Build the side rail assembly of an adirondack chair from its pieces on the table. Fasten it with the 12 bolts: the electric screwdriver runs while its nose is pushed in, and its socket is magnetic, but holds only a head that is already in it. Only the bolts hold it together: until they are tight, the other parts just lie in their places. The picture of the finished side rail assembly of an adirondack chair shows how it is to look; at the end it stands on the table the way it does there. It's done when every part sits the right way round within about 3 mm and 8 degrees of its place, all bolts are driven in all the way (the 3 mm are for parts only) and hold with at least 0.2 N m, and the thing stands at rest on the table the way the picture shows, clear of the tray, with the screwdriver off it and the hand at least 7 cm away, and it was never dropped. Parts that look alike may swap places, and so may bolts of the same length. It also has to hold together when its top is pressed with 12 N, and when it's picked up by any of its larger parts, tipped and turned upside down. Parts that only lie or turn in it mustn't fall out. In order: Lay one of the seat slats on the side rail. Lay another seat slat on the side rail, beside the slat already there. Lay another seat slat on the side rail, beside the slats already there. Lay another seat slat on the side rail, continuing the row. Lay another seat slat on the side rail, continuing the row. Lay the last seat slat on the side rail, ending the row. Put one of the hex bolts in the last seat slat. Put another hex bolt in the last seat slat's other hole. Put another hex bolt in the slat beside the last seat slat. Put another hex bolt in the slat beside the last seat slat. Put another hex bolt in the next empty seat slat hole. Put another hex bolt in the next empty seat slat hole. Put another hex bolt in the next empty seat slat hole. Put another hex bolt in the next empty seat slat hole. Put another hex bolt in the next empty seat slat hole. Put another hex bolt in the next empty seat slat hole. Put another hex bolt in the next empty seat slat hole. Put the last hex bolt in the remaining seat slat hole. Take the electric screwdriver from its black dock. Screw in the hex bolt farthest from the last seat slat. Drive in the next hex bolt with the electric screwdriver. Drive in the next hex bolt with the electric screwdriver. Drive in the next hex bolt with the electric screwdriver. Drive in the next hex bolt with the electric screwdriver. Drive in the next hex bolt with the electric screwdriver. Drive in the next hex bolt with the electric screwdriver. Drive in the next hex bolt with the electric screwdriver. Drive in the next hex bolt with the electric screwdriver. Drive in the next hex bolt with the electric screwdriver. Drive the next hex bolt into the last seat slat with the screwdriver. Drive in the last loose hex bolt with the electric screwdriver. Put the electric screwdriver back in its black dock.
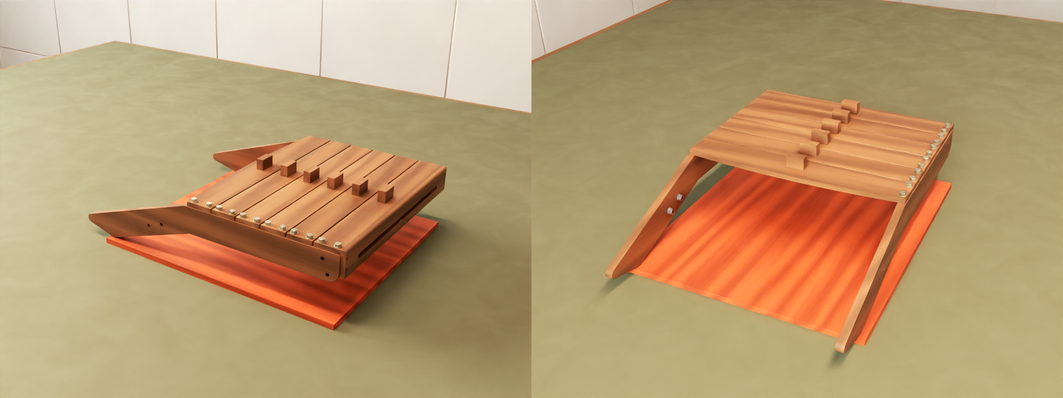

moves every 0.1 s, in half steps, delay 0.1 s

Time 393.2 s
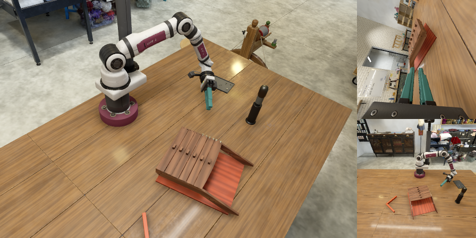C546 R548684451501526403487596526010

R522512559522542433500
R522512559520544434500
R521512557521544435500
R521512557522546437500
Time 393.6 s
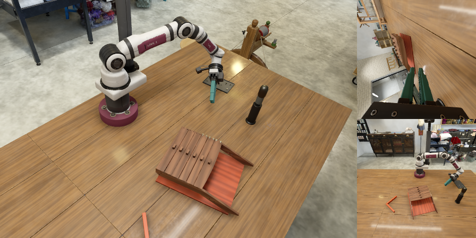C546 R552686464488543411543583535010

R524510558522550437500
R524510558521552440500
R522512559522554442500
R521512557524556445500
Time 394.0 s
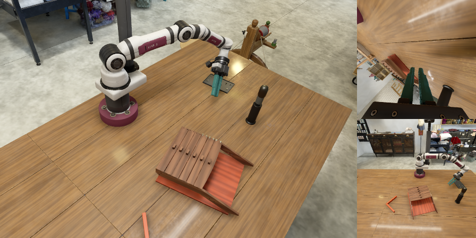C546 R556689477482564425585548521010

R524510558525558447500
R525510560524560449500
R523510561526562453500
R522512559528564456500
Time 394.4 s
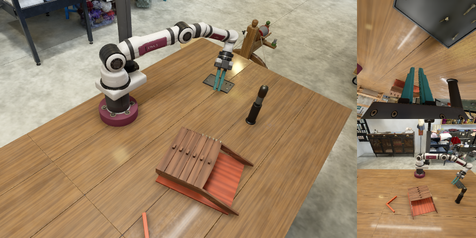C546 R560691491482582446598511484010

R525512560530564460500
R521508553528556468500
R517506539523544476500
R514506529520538482500
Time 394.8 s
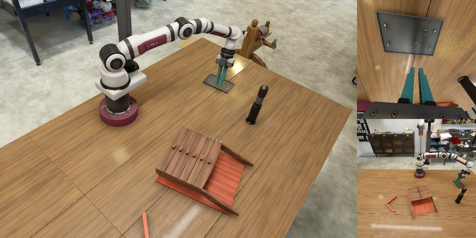C546 R564693503488595471583494445010

R514506529519536485500
R514508536523538484500
R516508541527544482500
R514506536522540485500
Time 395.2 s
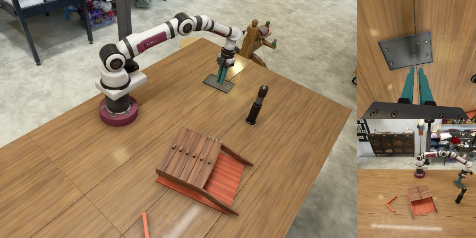C546 R567695510494599489563495423010

R510504526517528490500
R505502513510514494500
R502500503
hold
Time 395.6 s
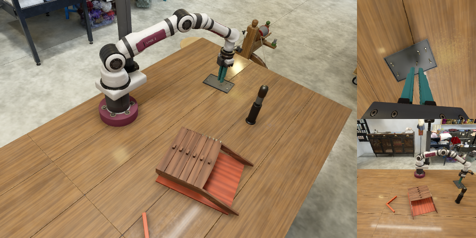C546 R569696515499600500548500412010

hold
hold
hold
hold
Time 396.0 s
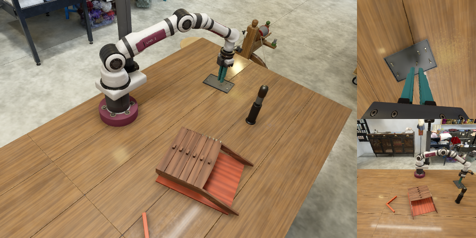C546 R569696515499600500548500412010

hold
hold
hold
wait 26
R503502501
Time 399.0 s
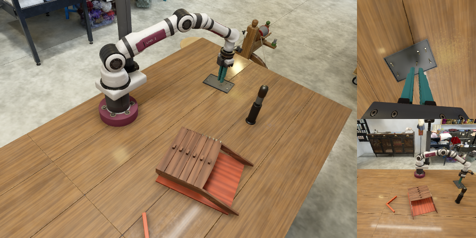C546 R569696515499600500548500412010

R506508503500502500500
R512514505500506500500
R517522509500508500500
R518530508500508500500
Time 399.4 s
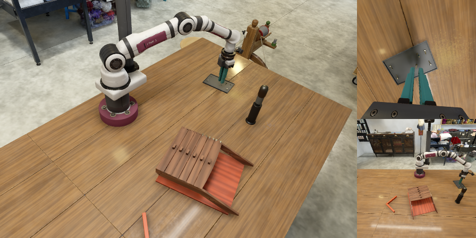C546 R571698516499600500546500411010

R513528506
R508520502502502499500
R505512502502502499500
R501508502
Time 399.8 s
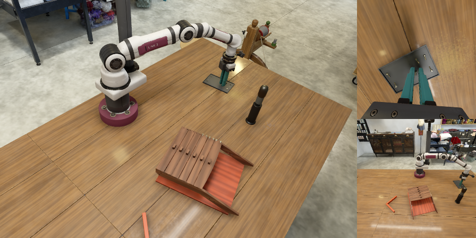C546 R573703517499600500543501410010

hold
hold
hold
R500500500500500500490
hold
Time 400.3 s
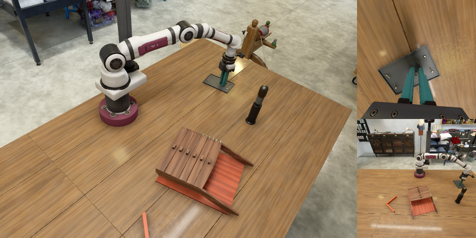C546 R573704517499600500542501409010

hold
hold
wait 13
R499494498
R500488496498496501500
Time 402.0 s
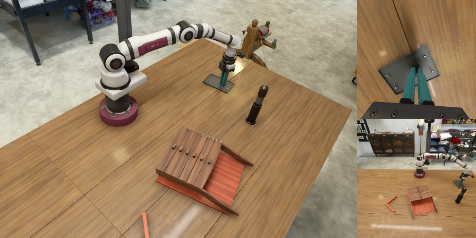C546 R573704517499600500542501409006

R496484489492486502500
R492480477485474506500
R488478463477460513500
R484480452472448516500
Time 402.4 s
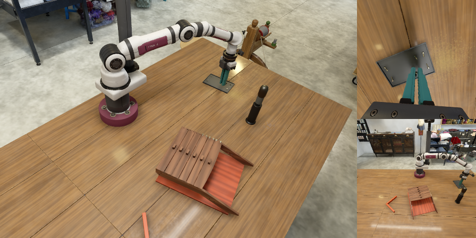C546 R572700514496600493555496416006

R480484445468438520500
R478486441466434526500
R477486439467434530500
R477486439469434534500
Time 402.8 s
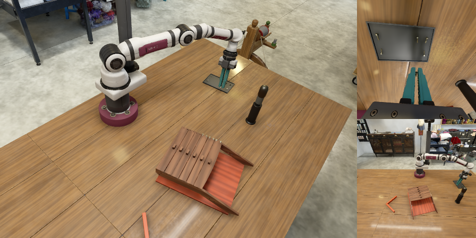C546 R568696502490594468587493451006

R478486441470436536500
R480486440472436539500
R478486441472438544500
R478486441473440545500
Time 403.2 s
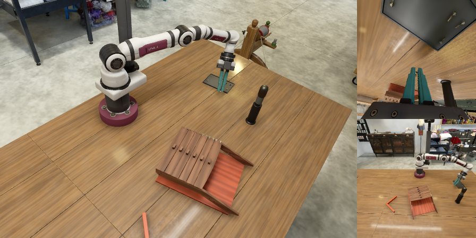C546 R565693489488582444599513497006

R479484443475442549500
R479484443474442552500
R479486443475444553500
R480484445476446555500
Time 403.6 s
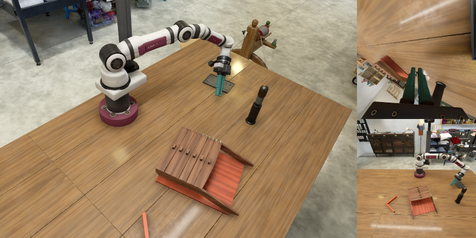C546 R560690477490565425581549532006

R480484445477450557500
R480484445475452558500
R482484444476452559500
R480484445477454561500
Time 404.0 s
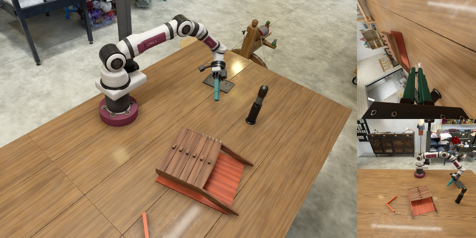C546 R557686465497548412538582544006

R480486445475456562500
R483486445475458562500
R483486445475458562500
R481486446475460565500
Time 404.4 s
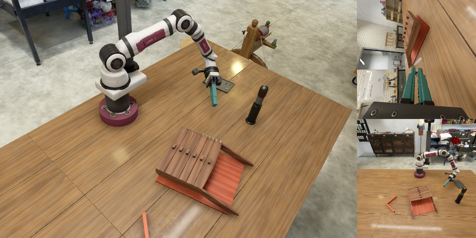C546 R553683453509534406483593532006

R481486446473462566500
R481486446474462563500
R480486445472462564500
R480486445472464564500
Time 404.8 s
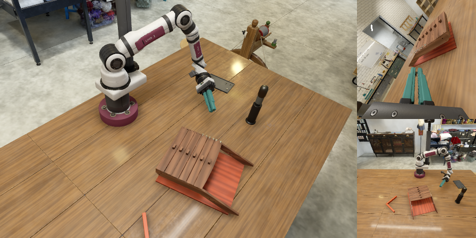C546 R550681441524523406436577503006

R483486445470466565500
R483486445470466565500
R481488446471466562500
R481492451473468557500
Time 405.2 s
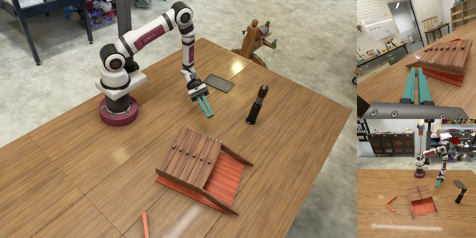C546 R546678430539518410412536470006

R485498461476474546500
R490500471483480535500
R496504484489488520500
R498506492494496510500
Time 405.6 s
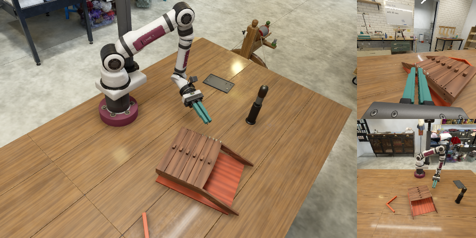C546 R543678422549519415413502450006

hold
hold
R500500500
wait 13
R498500497
R496500493
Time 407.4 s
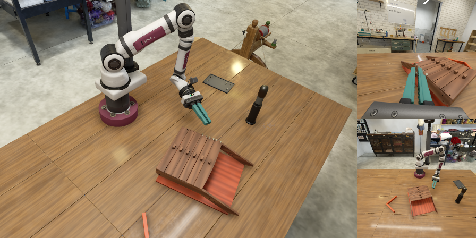C546 R543679422549519415414499450006

R490500487
R484502479
R478502473
R476502470
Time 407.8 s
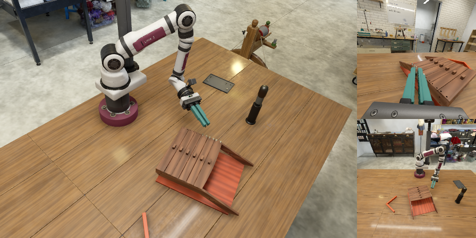C546 R541679419549519415414499450006

R478504473
R485506481
R491508489
R495508496
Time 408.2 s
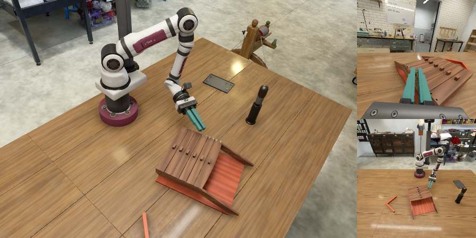C546 R536680413549519415414499450006

R499508498
R500508500
R500506500
R500506500
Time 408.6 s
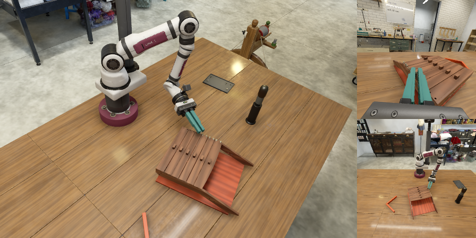C546 R536682413549518415413499450006

hold
R500504500
hold
hold
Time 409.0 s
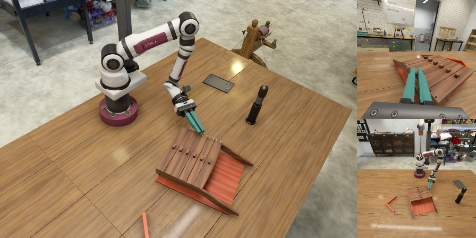C546 R536683413549519415413499450006

hold
hold
hold
hold
hold
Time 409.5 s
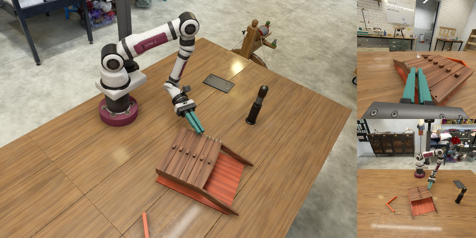C546 R536683413549519415414499450006

hold
hold
hold
R500502500
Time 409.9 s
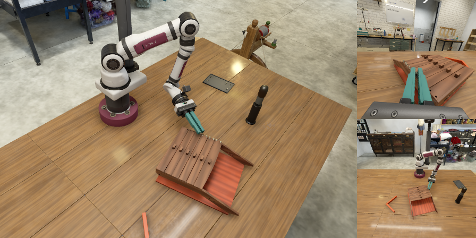C546 R536683413549519415414499450006

R500504500
R500504500
R500504500
hold
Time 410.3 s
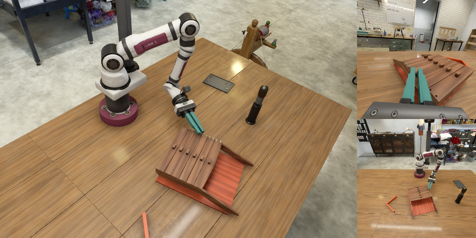C546 R536683413549519415414499450006

hold
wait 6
R500502500500500500514
R500502500500500500504
hold
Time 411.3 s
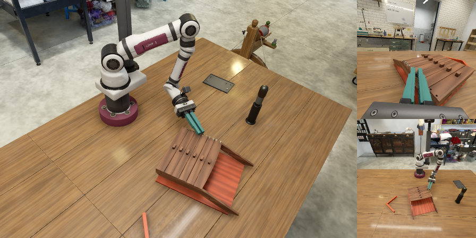C546 R536684413549518415414499450006

hold
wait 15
R500498500
R498496504
R496494509501500497500
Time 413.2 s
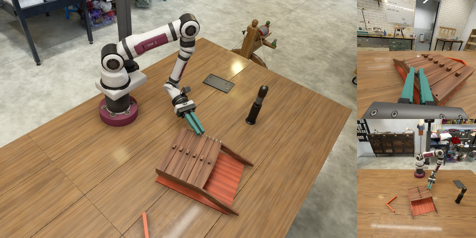C546 R536684413549519415414499450010

R495488519503504494500
R499484531506510487500
R508484542510518473500
R515490551515528462500
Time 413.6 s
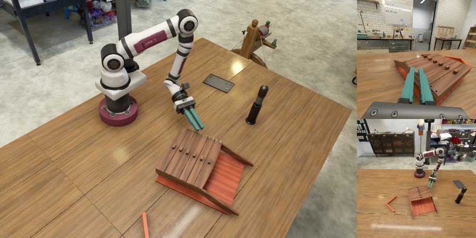C546 R535682416548518414413503452010

R523500561520536450500
R529508567525540442500
R530512568526540440500
R531514567525540438500
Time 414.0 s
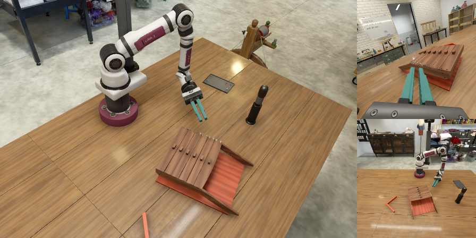C546 R540680429531517406412542479010

R532514565525542438500
R530512566525542438500
R529512564523542439500
R529512564525544438500
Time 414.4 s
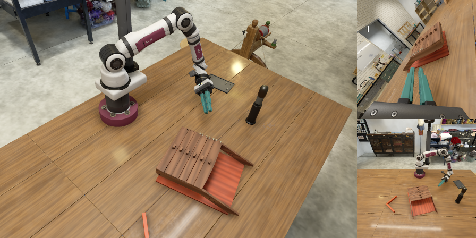C546 R546683444510525404439578514010

R531512563526544440500
R531514563524544441500
R531514563522546442500
R532512565525548442500
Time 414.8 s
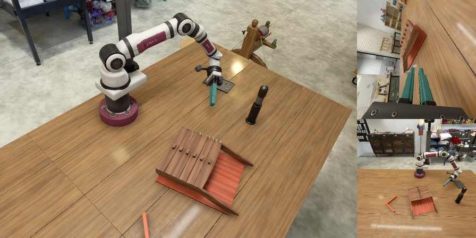C546 R552685458492541409488590542010

R529512564525550442500
R531514563524550445500
R532514565526552448500
R532514565529554449500
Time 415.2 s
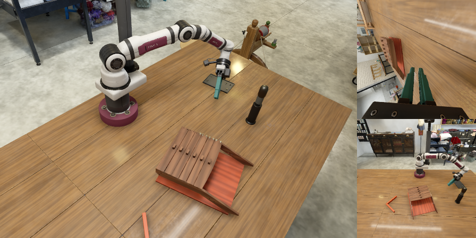C546 R558688472483562423542575551010

R532514565529556449500
R532514565529558454500
R533514566531560457500
R535512565534560458500
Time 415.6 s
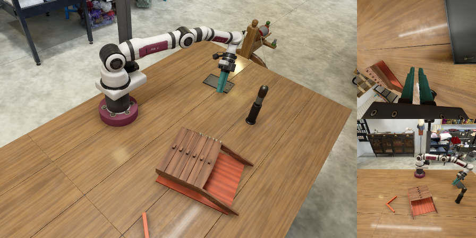C546 R564691487481582446583543537010

R536512567536560461500
R534512568539562467500
R536512567541562470500
R536510567542560472500
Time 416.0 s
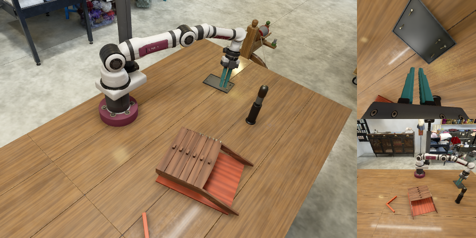C546 R570694501489596476599512501010

R532508560540554477500
R526508545534546483500
R519506530524532489500
R512504516515518494500
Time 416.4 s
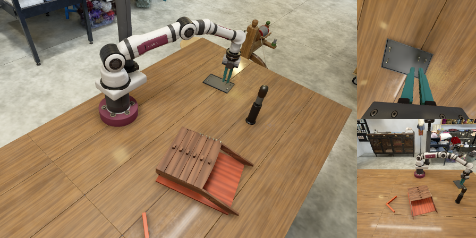C546 R576696515501600505593501464010

R506502506509508495500
R503502501503502498500
hold
hold
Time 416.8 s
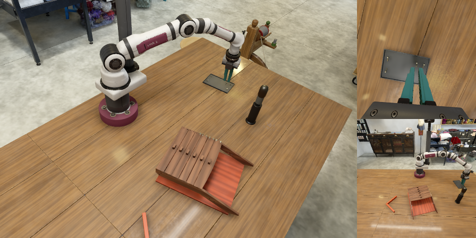C546 R578696517505599512590500456010

hold
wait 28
R501504506
R504510511
R507520517
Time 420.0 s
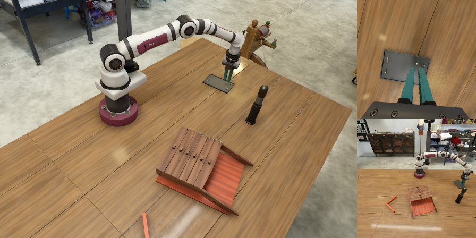C546 R578697518505599512590501456010

R510526522
R510526517
R507522508
R502514503
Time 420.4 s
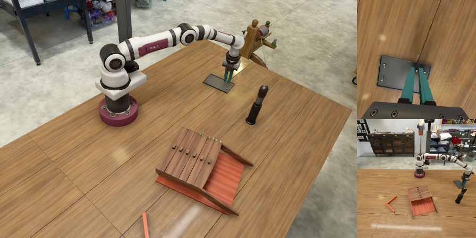C546 R580702521505599512590501456010

R501506502
R500502500
hold
hold
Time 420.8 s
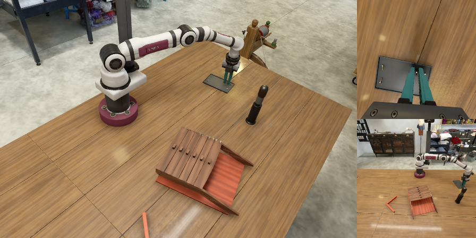C546 R580704522505599512590501456010

R501500502500500500490
hold
hold
hold
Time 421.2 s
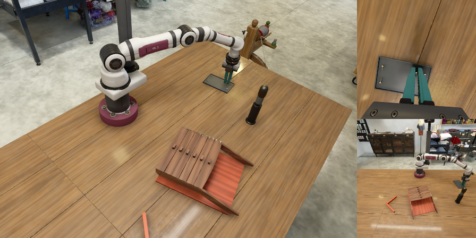C546 R580704522505599512590501456006

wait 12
R499498498
R499494498500498500500
R497488490497494502500
R489484476490488503500
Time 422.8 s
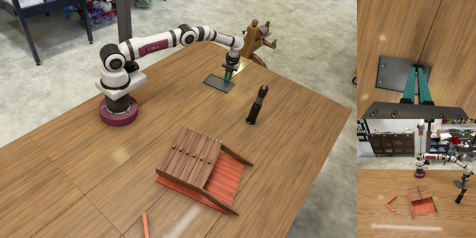C546 R580703521505599512590501457006

R476484458483480507500
R465484439476470511500
R457488423469462515500
R449494414464456518500
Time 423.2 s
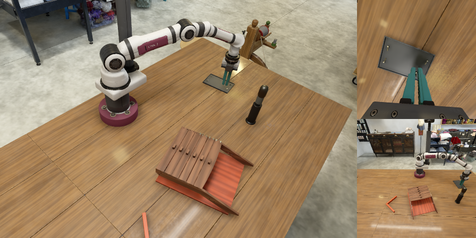C546 R574699511499600499597501474006

R446500409464452522500
R447502406464452525500
R448502405465450527500
R451500406467450530500
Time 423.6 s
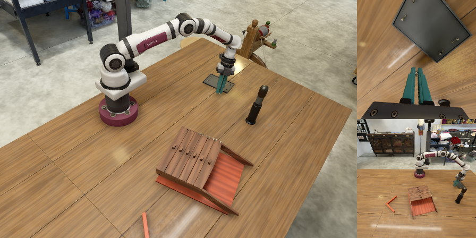C546 R564699492489595472599514507006

R451498406467450535500
R450494404466448538500
R452490403468446541500
R455488404468446546500
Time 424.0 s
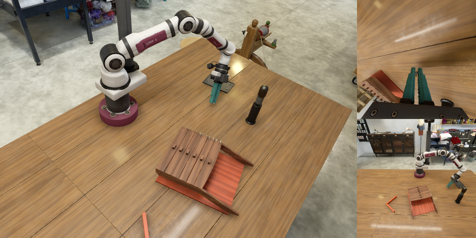C546 R554698471482582446583542537006

R457484407468448548500
R460480413469448550500
R462476416470448552500
R467472422469450554500
